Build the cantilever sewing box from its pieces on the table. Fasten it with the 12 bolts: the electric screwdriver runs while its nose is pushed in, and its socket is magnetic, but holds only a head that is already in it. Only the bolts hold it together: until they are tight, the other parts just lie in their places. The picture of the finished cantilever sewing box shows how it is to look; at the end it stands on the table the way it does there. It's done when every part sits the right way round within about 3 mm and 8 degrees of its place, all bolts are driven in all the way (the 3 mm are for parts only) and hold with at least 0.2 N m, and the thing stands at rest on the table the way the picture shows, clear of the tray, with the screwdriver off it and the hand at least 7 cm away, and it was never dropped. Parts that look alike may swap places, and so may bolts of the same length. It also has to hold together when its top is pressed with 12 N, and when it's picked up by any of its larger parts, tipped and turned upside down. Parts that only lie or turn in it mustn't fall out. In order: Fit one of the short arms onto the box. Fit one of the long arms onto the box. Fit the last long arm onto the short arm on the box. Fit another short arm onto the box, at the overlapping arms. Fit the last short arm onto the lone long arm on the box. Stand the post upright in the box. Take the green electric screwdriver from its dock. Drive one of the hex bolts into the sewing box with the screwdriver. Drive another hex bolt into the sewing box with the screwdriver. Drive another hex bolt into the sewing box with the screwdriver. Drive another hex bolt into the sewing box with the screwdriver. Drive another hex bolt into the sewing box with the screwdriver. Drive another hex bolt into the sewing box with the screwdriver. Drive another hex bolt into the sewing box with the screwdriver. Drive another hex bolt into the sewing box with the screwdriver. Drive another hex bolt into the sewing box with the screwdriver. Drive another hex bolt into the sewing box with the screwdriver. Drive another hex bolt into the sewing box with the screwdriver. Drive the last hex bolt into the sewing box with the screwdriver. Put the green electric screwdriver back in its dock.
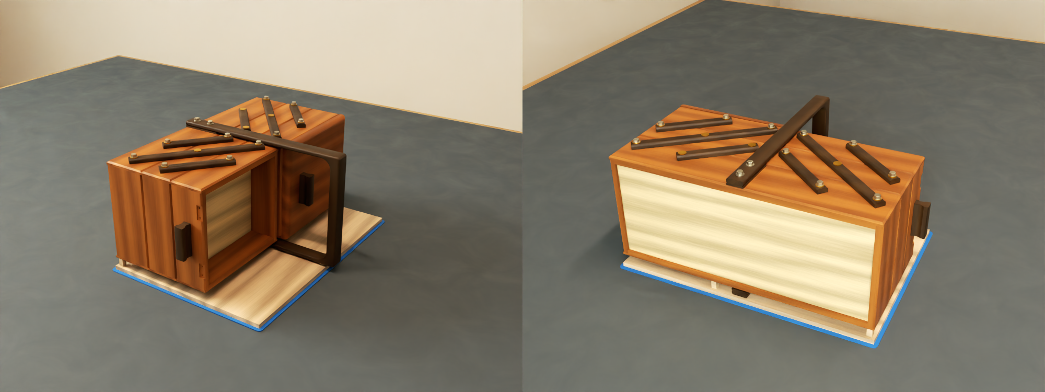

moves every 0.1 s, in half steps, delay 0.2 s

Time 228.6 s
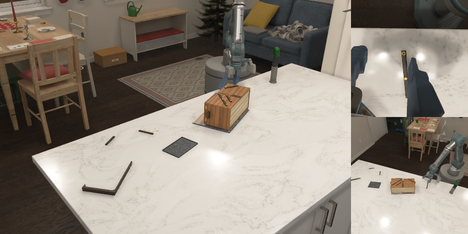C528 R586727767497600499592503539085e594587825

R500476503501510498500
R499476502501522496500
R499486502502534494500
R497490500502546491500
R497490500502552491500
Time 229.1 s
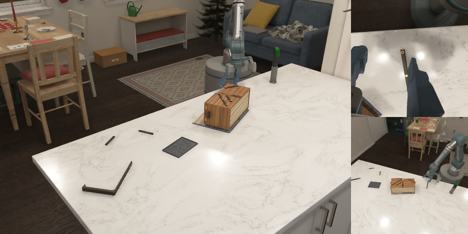C528 R587723767500600500597500525085e594586827

R497488500499556492500
R499490502499558492500
R498490499497560490500
R498490499497560490500
R498490499497558490500
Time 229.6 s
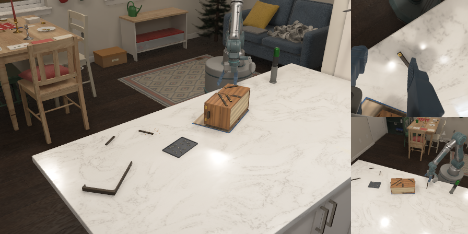C528 R587722766507600498597493476085e592585829

R498490499496558492500
R497488498494560491500
R495488496493558492500
R494488498492556494500
R497490498494554495500
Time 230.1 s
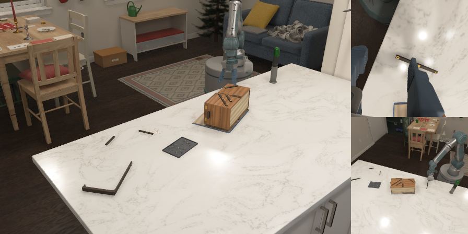C528 R586719765512599489571484431085e591583833

R497490498494548495500
R497494498494538498500
R496504499496524499500
R497514500497514500500
R497514500498506499500
